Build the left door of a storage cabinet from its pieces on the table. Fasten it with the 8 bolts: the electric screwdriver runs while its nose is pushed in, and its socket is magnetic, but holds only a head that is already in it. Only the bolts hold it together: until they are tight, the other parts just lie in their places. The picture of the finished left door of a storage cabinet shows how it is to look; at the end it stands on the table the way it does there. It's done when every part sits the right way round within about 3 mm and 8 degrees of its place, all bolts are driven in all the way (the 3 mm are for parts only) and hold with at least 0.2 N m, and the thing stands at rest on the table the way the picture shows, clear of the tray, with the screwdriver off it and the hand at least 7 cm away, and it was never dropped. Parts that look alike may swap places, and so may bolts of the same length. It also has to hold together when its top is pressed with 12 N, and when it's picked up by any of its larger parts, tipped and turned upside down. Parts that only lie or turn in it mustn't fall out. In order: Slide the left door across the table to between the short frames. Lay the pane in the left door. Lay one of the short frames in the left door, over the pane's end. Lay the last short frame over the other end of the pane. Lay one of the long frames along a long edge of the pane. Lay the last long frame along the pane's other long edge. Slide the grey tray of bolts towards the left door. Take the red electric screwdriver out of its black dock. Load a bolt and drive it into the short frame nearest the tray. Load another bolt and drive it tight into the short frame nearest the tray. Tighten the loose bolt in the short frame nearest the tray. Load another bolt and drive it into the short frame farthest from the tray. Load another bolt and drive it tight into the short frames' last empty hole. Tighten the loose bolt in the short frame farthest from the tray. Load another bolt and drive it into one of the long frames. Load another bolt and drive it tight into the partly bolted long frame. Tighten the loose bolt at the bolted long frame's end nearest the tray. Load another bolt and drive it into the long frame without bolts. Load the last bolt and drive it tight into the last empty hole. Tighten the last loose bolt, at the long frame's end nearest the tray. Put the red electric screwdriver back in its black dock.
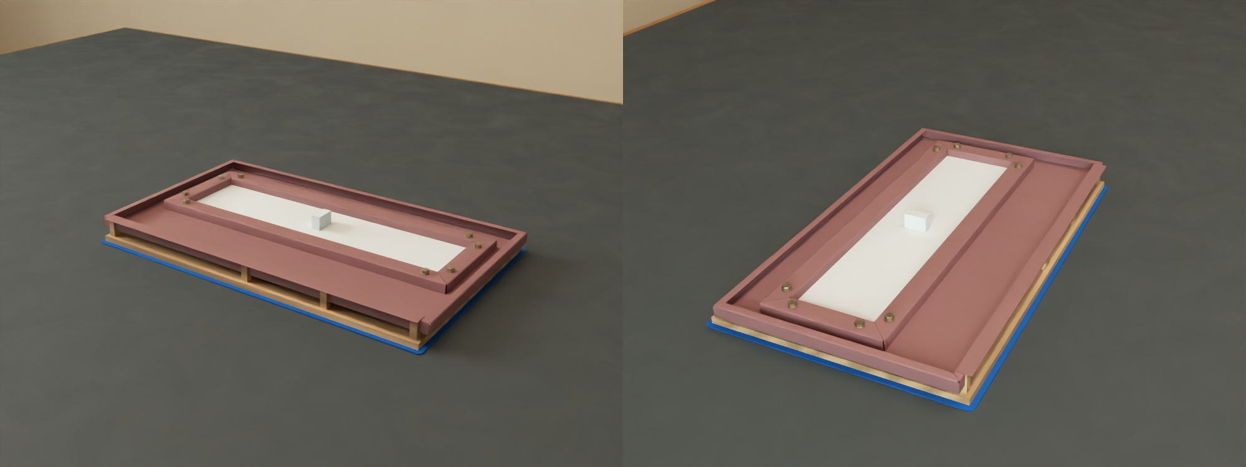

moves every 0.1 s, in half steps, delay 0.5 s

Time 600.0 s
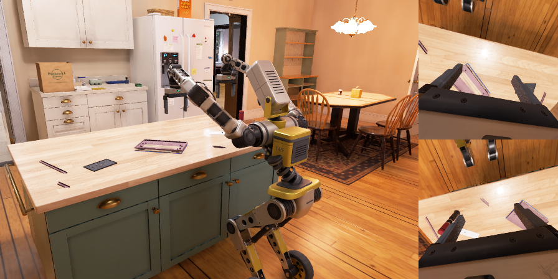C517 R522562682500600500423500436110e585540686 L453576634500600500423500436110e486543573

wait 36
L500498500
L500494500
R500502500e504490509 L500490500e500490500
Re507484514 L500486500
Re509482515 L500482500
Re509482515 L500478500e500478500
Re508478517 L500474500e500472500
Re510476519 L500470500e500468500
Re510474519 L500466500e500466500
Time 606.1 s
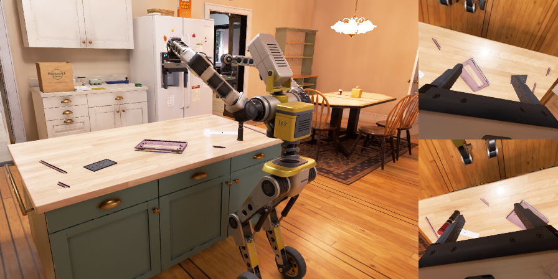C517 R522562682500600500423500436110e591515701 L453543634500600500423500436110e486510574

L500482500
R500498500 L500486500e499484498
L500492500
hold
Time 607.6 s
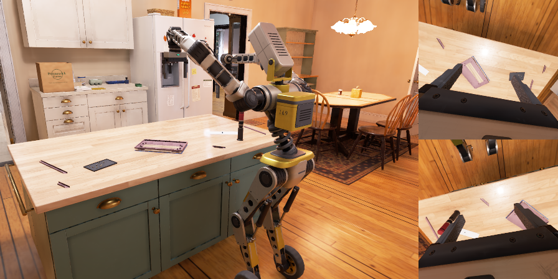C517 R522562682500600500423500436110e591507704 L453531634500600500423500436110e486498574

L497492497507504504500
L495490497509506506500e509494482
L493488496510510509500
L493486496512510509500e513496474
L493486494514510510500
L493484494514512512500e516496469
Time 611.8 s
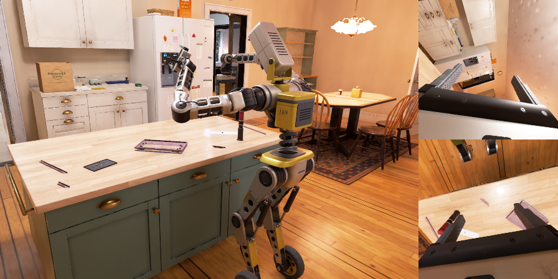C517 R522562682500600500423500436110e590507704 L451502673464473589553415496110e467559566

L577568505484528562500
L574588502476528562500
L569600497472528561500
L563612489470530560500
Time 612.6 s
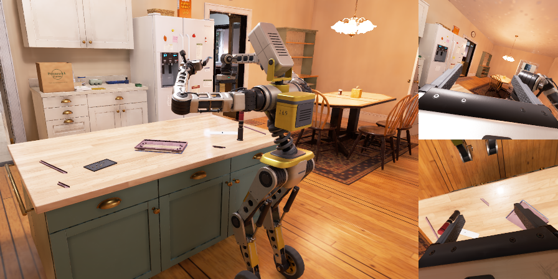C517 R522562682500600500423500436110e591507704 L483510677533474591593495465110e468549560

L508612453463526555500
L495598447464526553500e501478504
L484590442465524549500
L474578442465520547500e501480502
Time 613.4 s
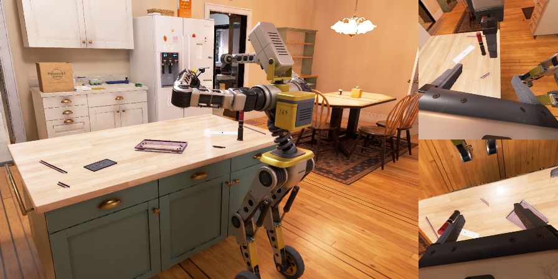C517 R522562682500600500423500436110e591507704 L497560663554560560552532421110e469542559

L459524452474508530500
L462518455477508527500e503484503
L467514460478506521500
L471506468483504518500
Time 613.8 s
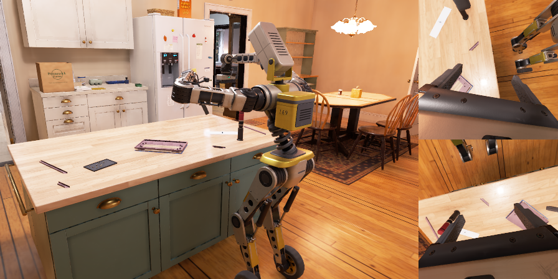C517 R522562682500600500423500436110e591507704 L490576650535587534530524408110e469538560

L474504473485502517500
L479502478488502514500e502488500
L485500486491502510500
L492500492494500507500
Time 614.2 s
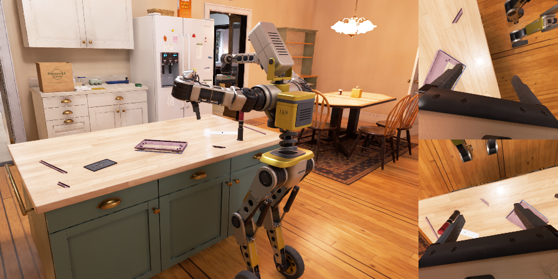C517 R522562682500600500423500436110e591507704 L480581639514598514519511403110e470535560

L495502495
hold
hold
hold
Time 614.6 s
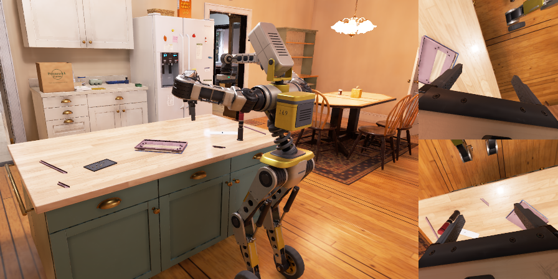C517 R522561682500600500423500436110e591507704 L475582633502600503516502401110e470533560

hold
hold
hold
hold
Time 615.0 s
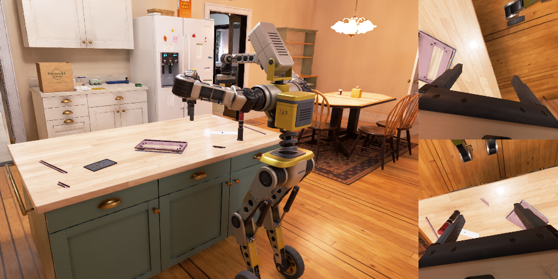C517 R522562682500600500423500436110e591507704 L473583632499600500516500401110e470532560

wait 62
R499500498 L499498496 B500500506
R492500492500496500500 L497498487500498500500 B500500518
R482500483500492500500 L495500472500494500500 B500500531
R475500475500490500500 L494502459500490500500 B500500542
R476500471500490500500 L496500458500490500500 B500500552
R480500472500492500500 L500500461500490500500 B500500561
R484500475500492500500 L501500465500490500500 B500500567
R487500478500492500500 L502500469498492500500 B500500572
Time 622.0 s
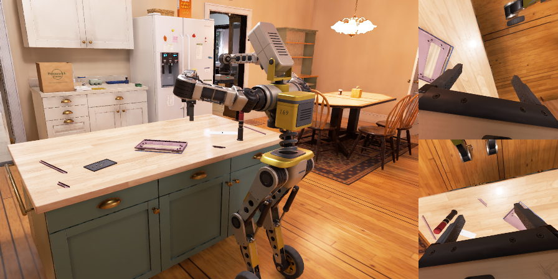C517 R518562678500600500426500432110e587507703 L472582625499600500521500402110e472533556

R492500483 L504500478 B500500575
R494500490500496502500 L503500486500498500500 B500500575
L501500494500498500500 B500500572
R501500502500500500500 L500500502 B500500568
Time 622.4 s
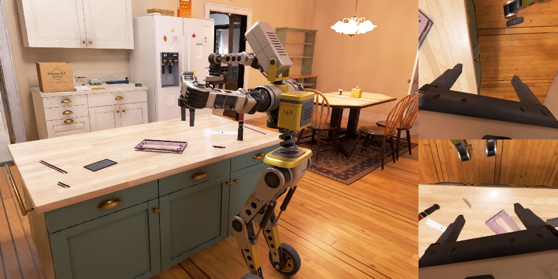C517 R503562659500600500445500417110e568508697 L471582596499600500544501410110e485538530

R502500509500504500500 L498500510500502500500 B500500562
R502500515 L494500517500504500500 B500500555
R503500519500506500500 L488500522500506500500 B500500545
R504500526500508500500 L485500527500508500500 B500500533
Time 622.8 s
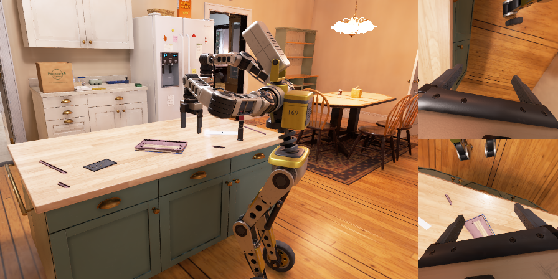C517 R493562634500600500469500405110e546509687 L479582566499600500566500425110e509541505

R504500534500510500500 L481500532500510500500 B500500521
R503500538500510500500 L480500538500510500500 B500500510
R502500532500508500500e512492524 L481500534500508500500 B504500510
B511500522
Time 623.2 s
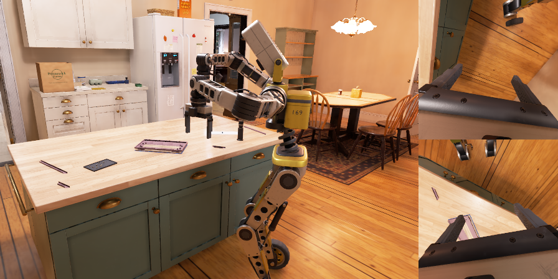C517 R490562618500600500485500401110e532509678 L487582548499600500578500437110e529540492

R497500487500496500500 L505500487500496500500 B520501538
R496502466500490500500 L519502466500490500500 B527501552
R498502460500490498500 L525502461500490500500 B531502562
R502500468500490498500 L524500469500492500500 B532502566
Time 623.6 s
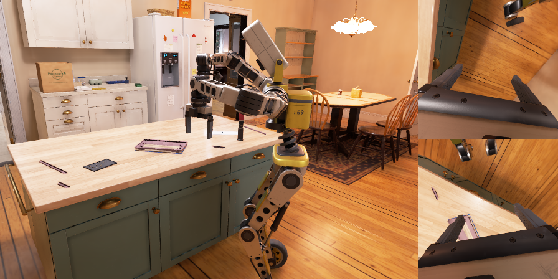C517 R490562619500600500483500401110e529508680 L486583550500600500577500436110e531536492

R504500478 L518500480500494500500 B532502564
R502500492500498502500 L508500494 B529501558
R498500508500502502500 L494500507500502498500 B524501548
R495498521500506500500 L481498516500506498500 B517501535
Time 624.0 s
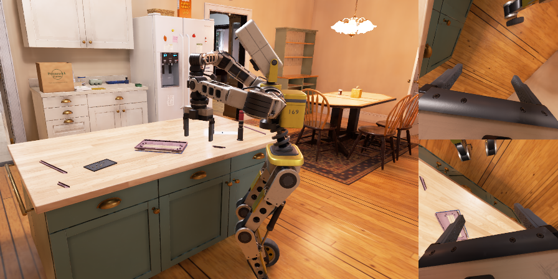C517 R480562605500600500500500400110e514507673 L488583535500600499586500449110e537537487

R492500531500510500500 L471498524498510500500 B509501518
R490500539500512500500 L463500532500512502500e456466511
R491498541500512500500 L463498532500510500500
R494500531500508500500 L474498522500508500500
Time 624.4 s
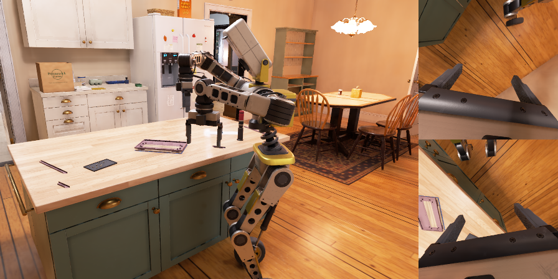C517 R470562582500600500522500402110e489508654 L493583516499600500595500469110e553540479

R497502514500504500500 L487502511
R499500504
hold
hold
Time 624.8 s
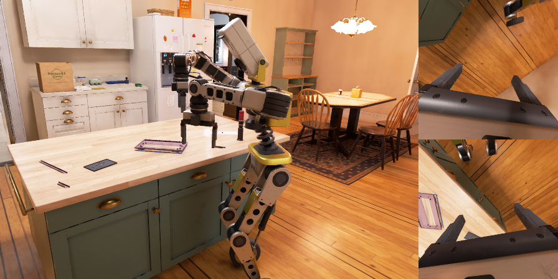C517 R466561584500600500519500402110e481508653 L487582517500600500594500467110e549535479

hold
hold
hold
hold
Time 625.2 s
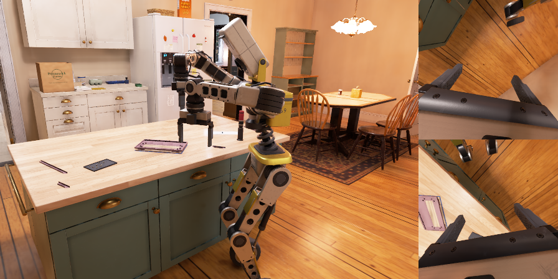C517 R465562587500600500516500401110e481507657 L485583519500600500593500464110e545532481

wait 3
R499502504500502500500
R495508511500506500500
R489516526500512500500
R482530545500520500500
R476540562500530500500
R469548573500536500500
R465550580500538500500e501514566
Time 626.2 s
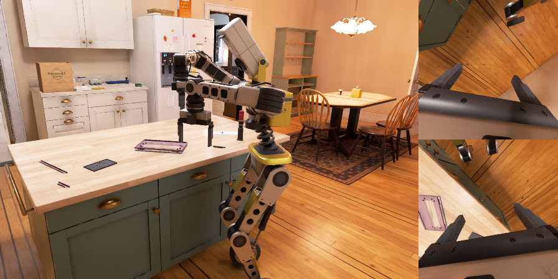C517 R465562587500600500516500401110e481507658 L485582519500600500593500465110e545532480

R466548584500540500500
R466546582500540500500
R466550582500540500500
R466552582500540500500e508520556
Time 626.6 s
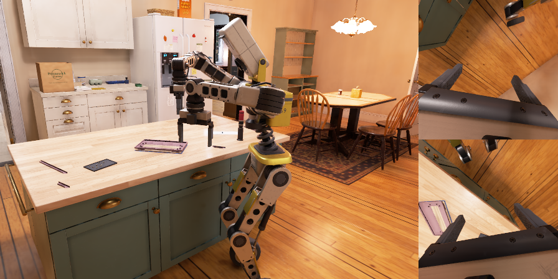C517 R462568596500600500500500400110e479509666 L485582519500600500593500465110e545532480

R466552582502540500500
R466550584502540500500
R468552585500540500500
R468554583500540500500
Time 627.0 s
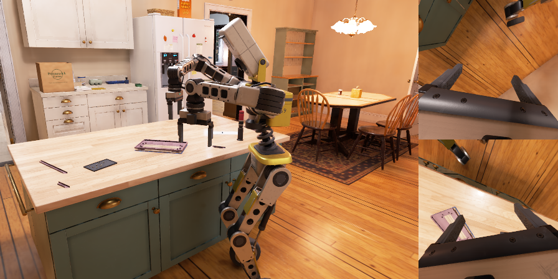C517 R454579614500600500470500405110e480513681 L485582520500600500593500465110e545532480

R468554583500540500500
R468552583502540500500e514544543
R465552582502538500500e512556542
R462552583500538500500
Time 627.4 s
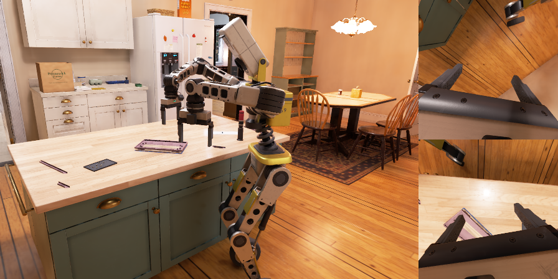C517 R446590633500600500442500418110e482519693 L485582519500600500594500465110e545532480

R462552583500540500500
R464552584502540500500
R466552582501540502500
R466550582500540502500e505538514
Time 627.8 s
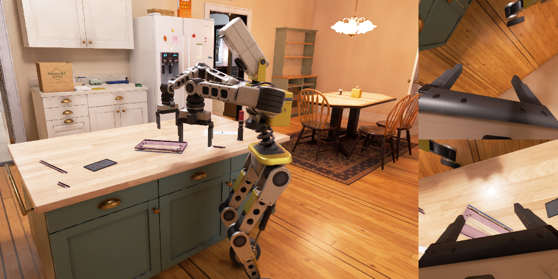C517 R440602651500600500420500440110e485527704 L485583519500600500594500465110e545533480

R466550584500540500500
R466550582500538500500
R471546573500534502500
R476538560501528502500
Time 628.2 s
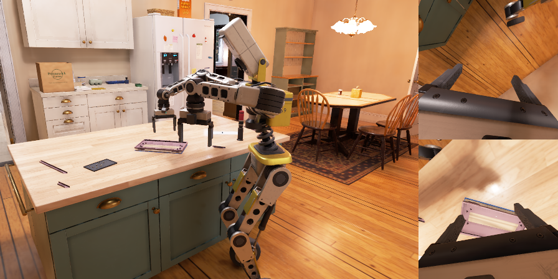C517 R431614670501600500406501467110e487536709 L485582519500600500593500465110e545532480

R484524539502518500500
R491512520500510500500
R496504507
R500502502
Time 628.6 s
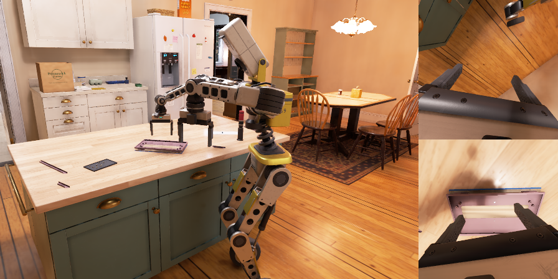C517 R424625688501600499400501497110e487544711 L485582520500600500593500465110e545533480

hold
hold
hold
hold
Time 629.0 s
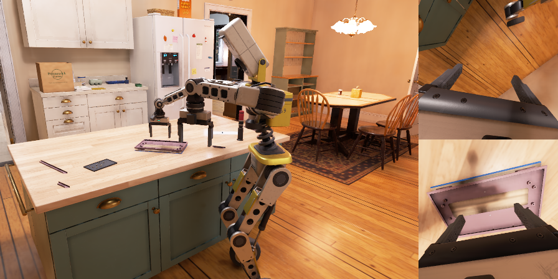C517 R420631698500600500401500512110e486548710 L484582519500600500594500465110e545533480

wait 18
R500502500
R502516500
R504532501
R503552503500502500500
R503562503
R502556500
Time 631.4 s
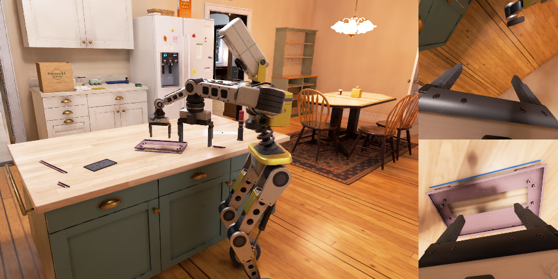C517 R420631698500600500401500512110e486548710 L485582519500600500593500465110e545533480

R502542499
R502526499
R502516500
R507506498502494500500
